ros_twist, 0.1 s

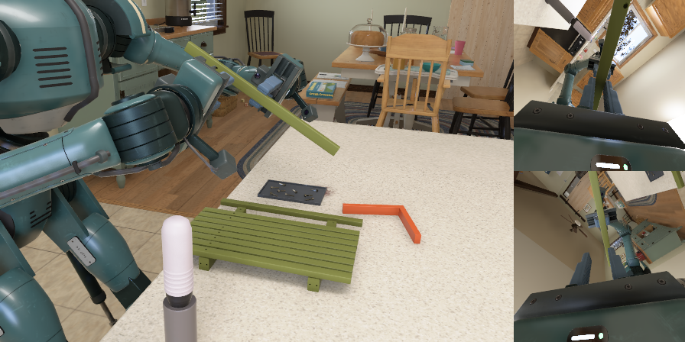R 446 -105 314, 0 100 0, -50 0 -87, 32. L 466 35 283, 0 -100 0, 50 0 86, 17. Base. Camera 698 -715 452, -28 89 -36, 95 31 2

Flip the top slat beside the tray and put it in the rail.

right_twist: {linear: {x: -0.047, y: 0.208, z: -0.012}, angular: {x: 0.00, y: 0.00, z: 0.00}}
right_gripper: {position: 0.032}
left_twist: {linear: {x: 0.000, y: 0.000, z: 0.000}, angular: {x: 0.00, y: 0.00, z: 0.00}}
left_gripper: {position: 0.000}
cmd_vel: {linear: {x: 0.000, y: 0.000}, angular: {z: 0.00}}
